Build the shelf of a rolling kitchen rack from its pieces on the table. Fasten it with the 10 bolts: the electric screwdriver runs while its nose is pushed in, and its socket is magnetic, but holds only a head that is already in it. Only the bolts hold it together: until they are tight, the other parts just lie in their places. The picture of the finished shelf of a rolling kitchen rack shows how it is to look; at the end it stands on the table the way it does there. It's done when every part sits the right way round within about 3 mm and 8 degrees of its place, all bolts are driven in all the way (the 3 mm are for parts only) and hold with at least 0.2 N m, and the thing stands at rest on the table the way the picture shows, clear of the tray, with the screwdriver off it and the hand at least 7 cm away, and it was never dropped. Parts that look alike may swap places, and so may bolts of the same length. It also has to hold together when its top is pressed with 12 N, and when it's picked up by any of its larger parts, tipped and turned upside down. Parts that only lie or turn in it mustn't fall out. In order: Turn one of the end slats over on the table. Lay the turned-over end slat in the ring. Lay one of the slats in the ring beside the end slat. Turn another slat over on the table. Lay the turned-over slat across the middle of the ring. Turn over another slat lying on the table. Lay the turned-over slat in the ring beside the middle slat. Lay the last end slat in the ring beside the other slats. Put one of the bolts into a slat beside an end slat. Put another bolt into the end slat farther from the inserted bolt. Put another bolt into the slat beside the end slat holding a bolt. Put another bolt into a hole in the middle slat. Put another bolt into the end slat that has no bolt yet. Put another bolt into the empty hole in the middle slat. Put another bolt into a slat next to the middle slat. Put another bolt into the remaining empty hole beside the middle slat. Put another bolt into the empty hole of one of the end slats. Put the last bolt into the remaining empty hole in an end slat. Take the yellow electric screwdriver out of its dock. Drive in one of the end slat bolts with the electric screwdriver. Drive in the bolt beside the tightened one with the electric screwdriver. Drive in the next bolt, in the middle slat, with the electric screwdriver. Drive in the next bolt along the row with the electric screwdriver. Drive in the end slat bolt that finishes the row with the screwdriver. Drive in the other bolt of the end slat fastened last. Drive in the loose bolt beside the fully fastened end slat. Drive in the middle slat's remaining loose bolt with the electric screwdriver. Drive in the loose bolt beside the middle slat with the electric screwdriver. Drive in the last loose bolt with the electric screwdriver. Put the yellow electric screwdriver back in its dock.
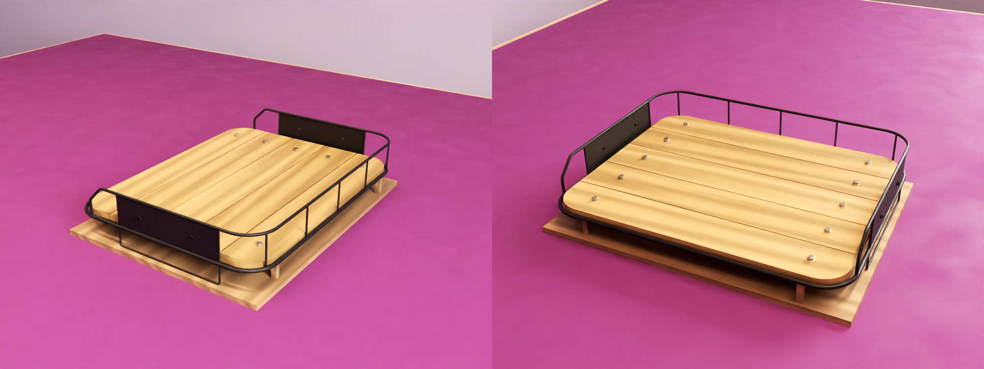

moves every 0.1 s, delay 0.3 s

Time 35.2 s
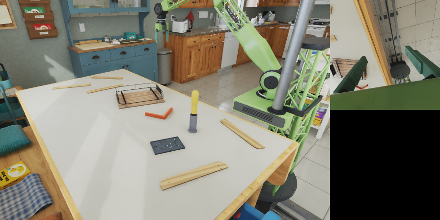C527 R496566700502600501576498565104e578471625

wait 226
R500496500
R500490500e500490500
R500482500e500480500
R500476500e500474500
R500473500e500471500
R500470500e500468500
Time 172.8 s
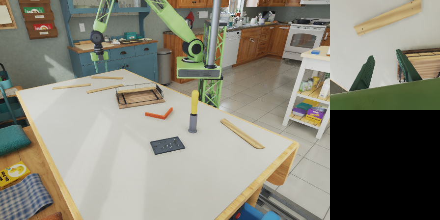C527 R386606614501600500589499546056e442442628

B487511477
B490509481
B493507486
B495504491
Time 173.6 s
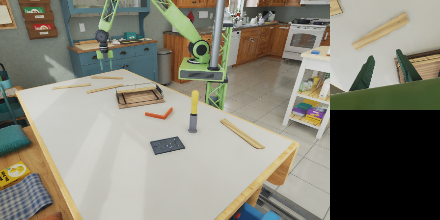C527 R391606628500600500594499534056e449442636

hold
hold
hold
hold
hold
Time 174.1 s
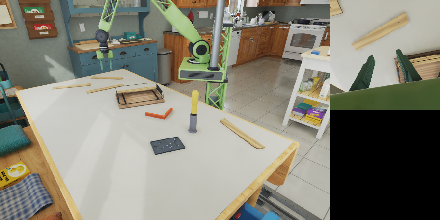C527 R391606628501600500594499534056e449442636

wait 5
R500501503500499500500
R499503509500496500500
R497507517500492500500
R495512526500488500500
R494515533500485500500
R493516537500484500500
R493515538500483500500
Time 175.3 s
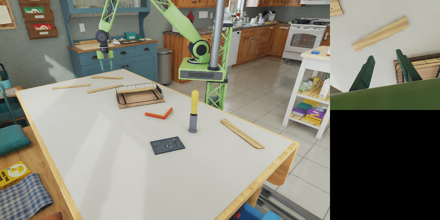C527 R390608632501600500592499540056e447443638

R494516538500483500500
R495517537500484500500
R495517537500484500500
R495515537501483501500
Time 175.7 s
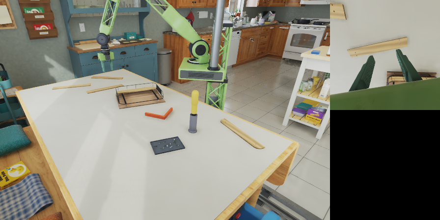C527 R387614648501600500580499561056e442448648

R495515537501483501500
R494515537500483500500
R494515538500483500500
R494516537500483500500
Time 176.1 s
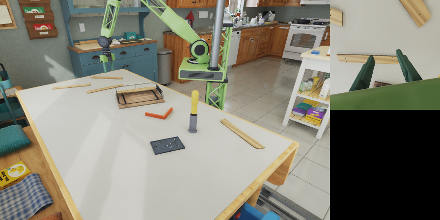C527 R385621664501600501562499579056e437454660

R494516537500484500500
R494517537501484500500
R494517537501484500500
R495517533500485500500
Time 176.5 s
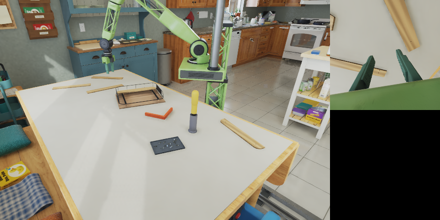C527 R382628680501600501539499592056e433461672

R496519526500489500500
R497518516500493501500
R499513507
R499508502
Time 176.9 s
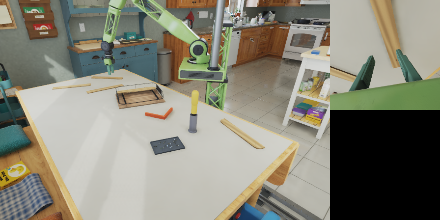C527 R379636696501600501516499599056e429468684

hold
R500502499
hold
hold
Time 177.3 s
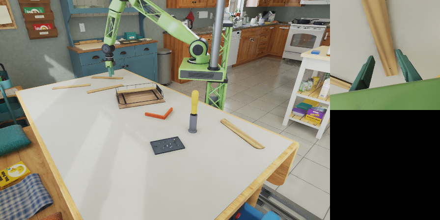C527 R378642700500600501510499599056e427473687

hold
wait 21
R500500500500500500496
R500502500
R501504501500501500500
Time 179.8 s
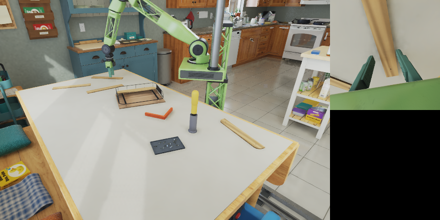C527 R379642700500600501510499599056e426473687

R502508502
R504510502500502500500
R503510501
R502507501
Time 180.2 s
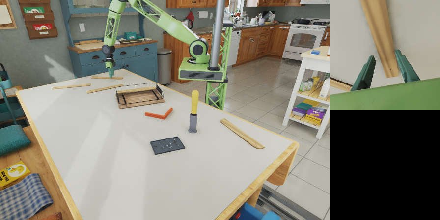C527 R379644700500600501511499599052e426475688

R501505500
R500504500
hold
hold
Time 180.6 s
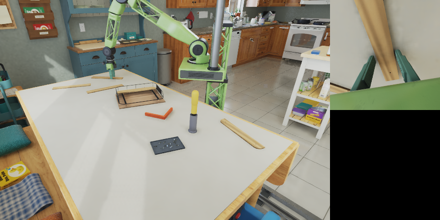C527 R380647701500600501513499599052e425477689

R500500500500500500460
R500500500500500500460
R500500500500500500460
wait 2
R500500500500500500460
R500500500500500500490
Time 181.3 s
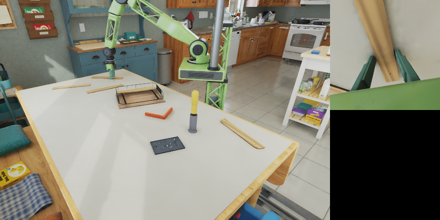C527 R380648701500600501513499599052e424477689

R500500500500500500490
R500500500500500500490
hold
hold
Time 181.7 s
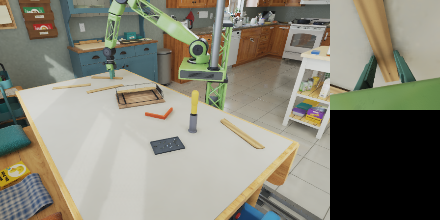C527 R380648701500600501513499599044e424478689

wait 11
R500499500
R500497500
R500489500
R500481500
R501473500
R501468499
R501470499
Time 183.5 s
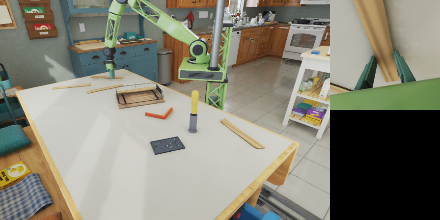C527 R380646701500600501513499599044e425476689

R500478500
R499483501
R499483501
R499477501
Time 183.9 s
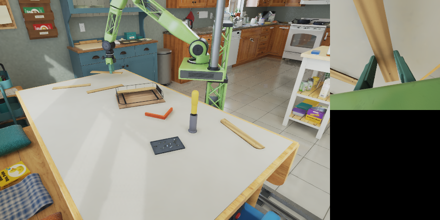C527 R380633700500600501513499599044e431466687

R500470501
R501471500
R500478499
R499489499
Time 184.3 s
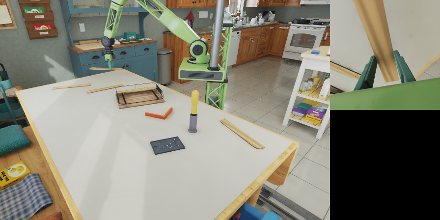C527 R380625701500600501513499599044e436461686

hold
R500499500
hold
hold
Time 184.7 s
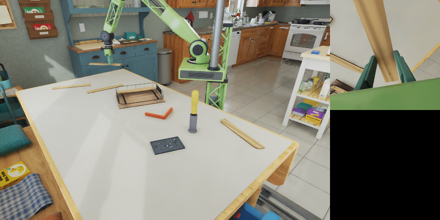C527 R380615701500600501513499599044e441454684

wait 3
B499501500
B495504500
B489508499
B483514498
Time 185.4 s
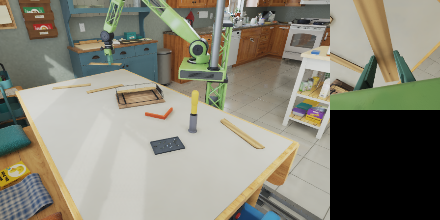C527 R380615701500600501513499599044e441454684

B477519497
B471523497
B466527496
B461531495
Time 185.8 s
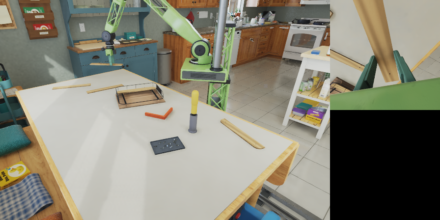C527 R385615696500600501513499599044e444454681

B456534495
B452537495
B449540495
B447541494
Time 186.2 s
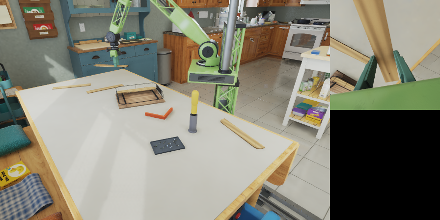C527 R398615684500600501514499599044e457454668

B445542494
B444542494
B443542494
B444542493
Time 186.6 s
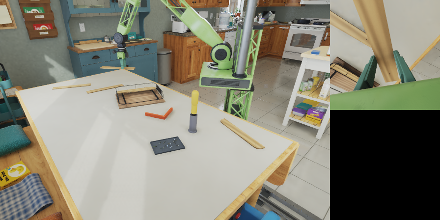C527 R418615665500600501516499599044e475454649

B445541493
B446538494
B449536495
B453534495
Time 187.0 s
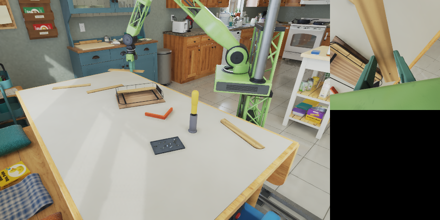C527 R441615643500600501518499598044e501454623

B457531496
B461527496
B466523496
B472519497
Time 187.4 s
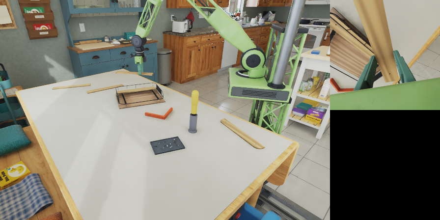C527 R458615626500600501520499598044e518454605

B478515498
B485511498
B491506499
hold
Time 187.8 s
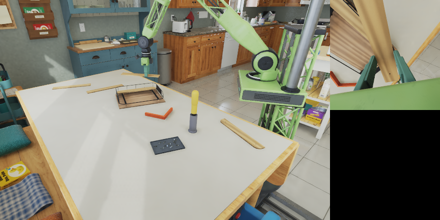C527 R468615617500600501520499598044e527454597

hold
hold
hold
hold
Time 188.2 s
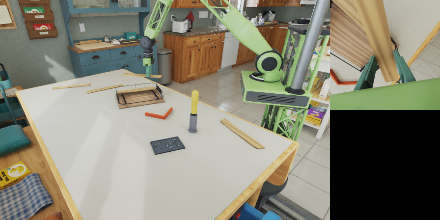C527 R471615614500600501521499598044e530454593

hold
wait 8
R499500498500498500500
R497501496501495500500
R495503492502491500500
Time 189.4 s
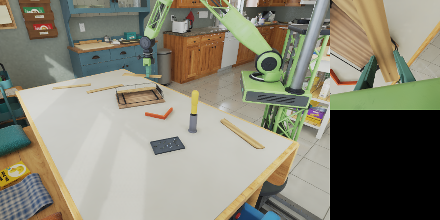C527 R471615614500600501521499598044e530454593

R494505489503488500500
R493506487504486500500
R493506486503485500500
R492506486503484501500
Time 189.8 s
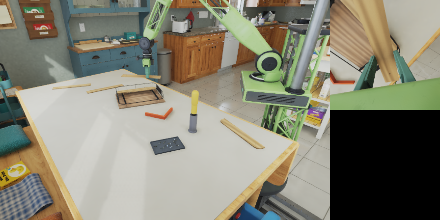C527 R469616611500600504508496600044e528455590

R493506486503484501500
R493507486503485500500
R494508488502487500500
R495512491501490500500
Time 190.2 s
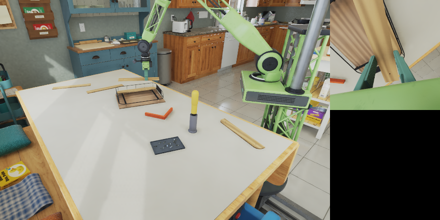C527 R466619605498600508485491598044e525457584

R497515494501494500500
R498514498
R500510500
R500506501
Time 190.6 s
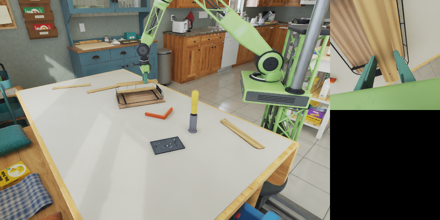C527 R463624601497599511470489595044e521460581

hold
R500501500
hold
hold
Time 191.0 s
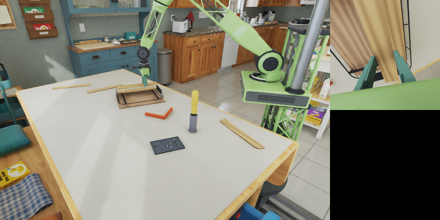C527 R463627601497599511470489595044e520462581

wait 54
R500501501
R500503501500499500500
R500506502
R500511502
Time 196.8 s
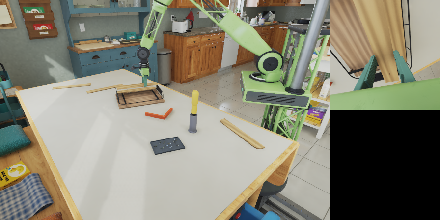C527 R463627601497599511470489595044e519463582

R500515501500500501500
R500518500
R500516500
R499512500
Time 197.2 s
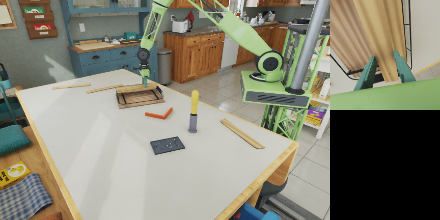C527 R463630601497599511469489594044e518464582

R499507500
R500505500
hold
hold
